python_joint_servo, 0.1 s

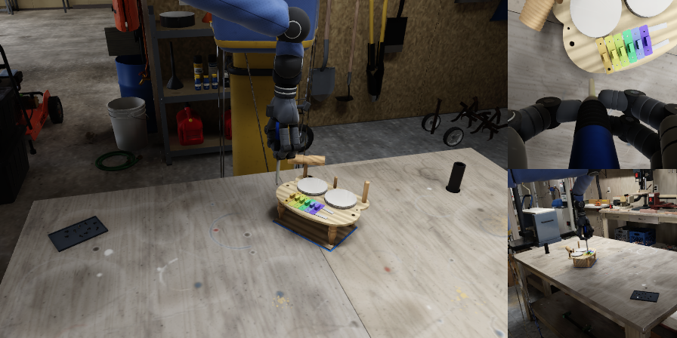R joints 93 13 -111 101 -74 -4 153, 692 50 235, 5 -7 -100, 90 43 1, 13, tips 0 -21 158, 15 15 159, -15 14 159. Torso joints 882. Base. Camera 1749 16 793, -87 -3 -50, -4 100 0
arm.servo_j([1.622, 0.218, -1.933, 1.768, -1.285, -0.075, 2.663])
arm.gripper.move(0.013)
arm.move_thumb(0.000, -0.021, 0.158)
arm.move_index(0.015, 0.015, 0.159)
arm.move_middle(-0.015, 0.014, 0.159)
torso.move(0.882)
base.move(0.000, 0.000, 0.000)

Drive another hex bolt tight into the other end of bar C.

arm.servo_j([1.639, 0.156, -1.937, 1.746, -1.265, -0.045, 2.589])
arm.gripper.move(0.000)
arm.move_thumb(0.000, -0.005, 0.150)
arm.move_index(0.015, 0.001, 0.152)
arm.move_middle(-0.015, 0.001, 0.151)
torso.move(0.876)
